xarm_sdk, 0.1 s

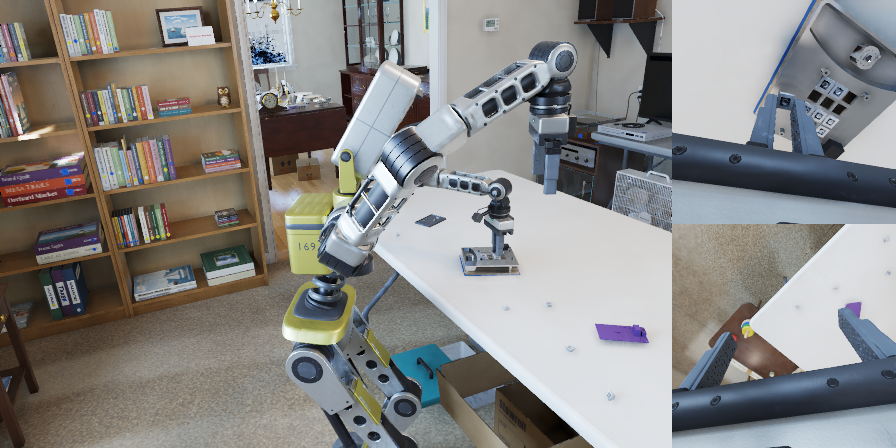R 442 -231 1277, 0 0 -100, -1 100 0, 110. L 430 383 842, 0 -1 -100, -36 93 -1, 17. Base. Camera 261 -1206 1580, -20 91 -37, 98 19 -8
right.set_servo_cartesian([441.6, -230.7, 1277.2, 179.8, 0.3, -179.7])
right.set_gripper_position(850)
left.set_servo_cartesian([430.2, 382.7, 842.0, -179.5, 0.1, -159.0])
left.set_gripper_position(129)
base.move(0.0, 0.0, 0.0)

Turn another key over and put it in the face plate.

right.set_servo_cartesian([441.6, -230.8, 1277.2, 179.8, 0.3, -179.7])
left.set_servo_cartesian([408.5, 428.1, 842.0, -179.5, 0.1, -169.0])
left.set_gripper_position(98)
